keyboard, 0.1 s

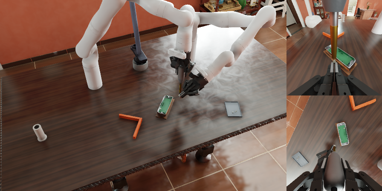R 158 878 1053, 0 100 0, -82 0 58, 35. L 178 1049 1064, -80 47 -38, -43 0 90, 2. Camera 1132, -3 70 71, 100 4 0

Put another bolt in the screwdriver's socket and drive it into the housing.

R> f4 x10 L> x2
